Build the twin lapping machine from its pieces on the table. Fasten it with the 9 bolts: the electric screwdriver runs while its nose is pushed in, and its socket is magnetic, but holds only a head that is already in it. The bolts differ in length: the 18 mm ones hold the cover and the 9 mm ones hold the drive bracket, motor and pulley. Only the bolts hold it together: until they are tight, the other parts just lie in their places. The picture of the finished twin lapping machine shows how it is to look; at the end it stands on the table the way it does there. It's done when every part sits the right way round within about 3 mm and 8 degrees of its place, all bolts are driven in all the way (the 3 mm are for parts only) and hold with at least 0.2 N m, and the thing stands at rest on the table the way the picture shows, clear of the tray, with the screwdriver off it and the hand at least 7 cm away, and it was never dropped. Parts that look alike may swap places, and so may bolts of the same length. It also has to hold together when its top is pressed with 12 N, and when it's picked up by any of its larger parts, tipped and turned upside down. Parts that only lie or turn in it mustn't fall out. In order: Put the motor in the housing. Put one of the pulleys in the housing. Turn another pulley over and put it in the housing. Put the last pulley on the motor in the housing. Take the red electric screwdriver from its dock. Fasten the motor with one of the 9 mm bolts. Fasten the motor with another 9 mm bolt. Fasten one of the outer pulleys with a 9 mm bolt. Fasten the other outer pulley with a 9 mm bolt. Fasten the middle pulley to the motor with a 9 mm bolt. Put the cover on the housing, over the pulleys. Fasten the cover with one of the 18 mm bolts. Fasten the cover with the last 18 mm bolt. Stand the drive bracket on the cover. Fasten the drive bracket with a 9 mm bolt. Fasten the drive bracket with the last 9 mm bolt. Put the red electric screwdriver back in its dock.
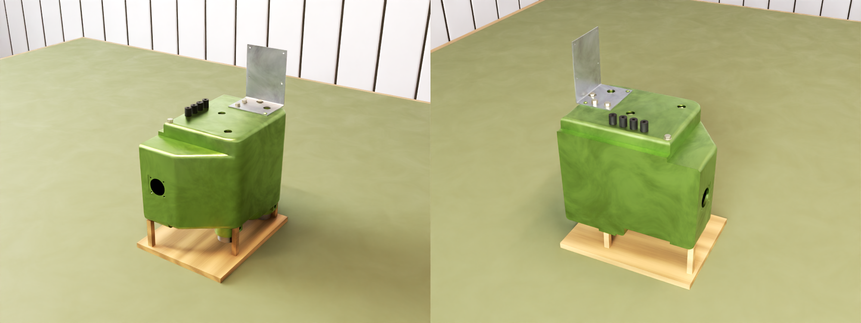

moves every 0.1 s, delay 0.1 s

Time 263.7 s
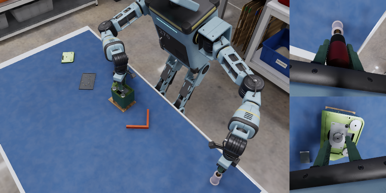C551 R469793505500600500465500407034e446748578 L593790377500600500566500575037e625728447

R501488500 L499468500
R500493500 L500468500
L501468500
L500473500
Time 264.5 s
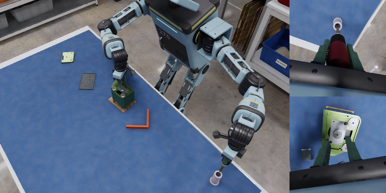C551 R469788505500600500464500407034e446746577 L593767377500600500566500575037e624724447

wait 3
B500499500
B500495500
B500488500
B500481500
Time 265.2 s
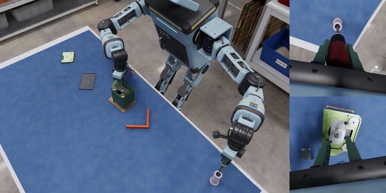C551 R469788505500600500464500407034e445746578 L593768377500600500566500575037e624724448

B500476500
B500471500
B500468500
B499466500
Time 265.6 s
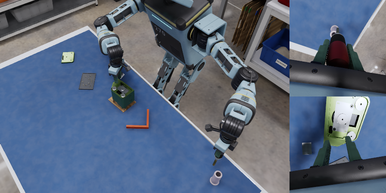C551 R461788514500600500464500407034e439746585 L585768387500600500566500575037e618724455

B499465500
L500498501 B500466500
B500468500
B500471500
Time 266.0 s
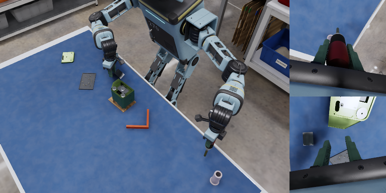C551 R452788526500600500464500407034e430746597 L576767399500600500566500575037e608724467

B500475500
B500480500
B500487500
B500493500
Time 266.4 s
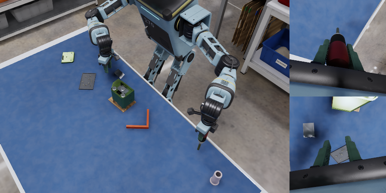C551 R446788534500600500464500407034e423746606 L570767407500600500566500575037e601724475

hold
hold
hold
hold
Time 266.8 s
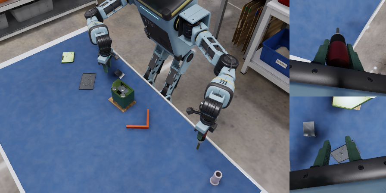C551 R445788535500600500464500407034e422746607 L569768407500600500566500575037e600724477

hold
hold
hold
hold
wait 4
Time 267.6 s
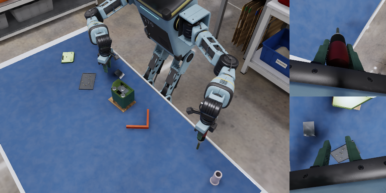C551 R445788535500600500464500407034e422746607 L569767407500600500566500575037e600724477

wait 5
R499501501500500500503
R495504502500499500500
R489509503500498500492
R479516505500496500500
R471522506500495500494
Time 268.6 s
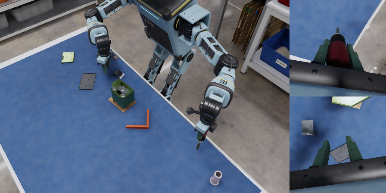C551 R443790535500600500466500406031e421746608 L569767407500600500566500575037e600724477

R466527508500494500500
R465528510500493500496
R464528512500492500500
R464526513500492501496
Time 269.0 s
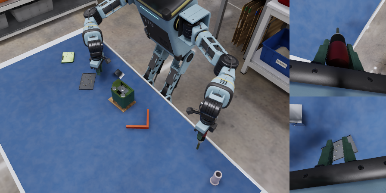C551 R429800538500600501474501403021e419749614 L569767407500600500566500575037e600724477

R463527512500493501500
R462527510499493500497
R462527510499493500500
R462526510500493500500
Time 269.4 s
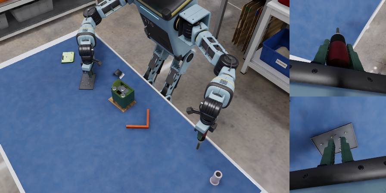C551 R413812543500600500485500401014e417752620 L569767407500600500566500575037e600724477

R465526510500493500500
R470523508500494501500
R478516506500496501500
R487509504
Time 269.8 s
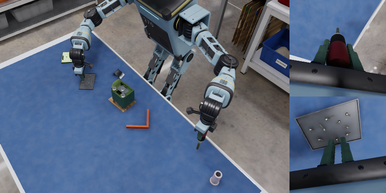C551 R398823547500600500495500400014e418754620 L569767407500600500566500575037e600724477

R494504502
hold
hold
hold
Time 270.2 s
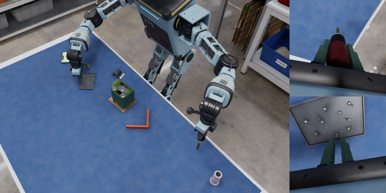C551 R395826548499600500497500400014e418755619 L569767407500600500566500575037e600724477

R500500500500499500500
hold
R500500500500500500500
hold
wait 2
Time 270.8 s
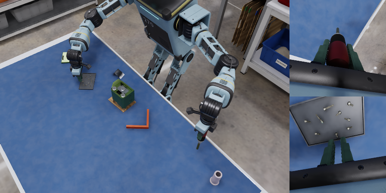C551 R395826548499600500497500400014e418755619 L569767407500600500566500575037e600724477

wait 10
R501501500500500500503
R504504500500499500500
R506508500500497500494
R506509500
R504508500500498500500
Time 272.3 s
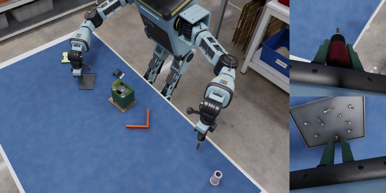C551 R396827548499600500499500400011e419756619 L569767407500600500566500575037e600724477

R502506501
R500505501
R499504501
R500503500
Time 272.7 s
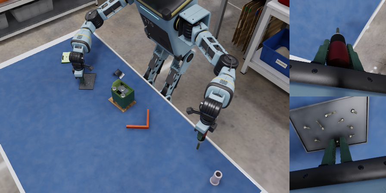C551 R397830548499600500501500400011e419757619 L569767407500600500566500575037e600724477

hold
hold
hold
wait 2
R500500500500500500489
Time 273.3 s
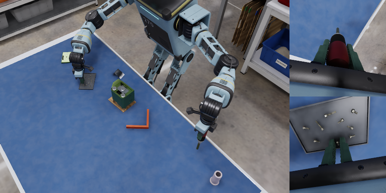C551 R397831548499600500501500400011e420757619 L569767407500600500566500575037e600724477

hold
hold
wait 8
R500497501
R500494501
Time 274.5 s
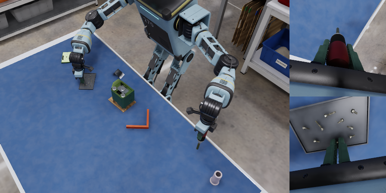C551 R397831548499600500501500400006e420757619 L569767407500600500566500575037e600724477

R504494500
R509498500
R508502500
R503505500
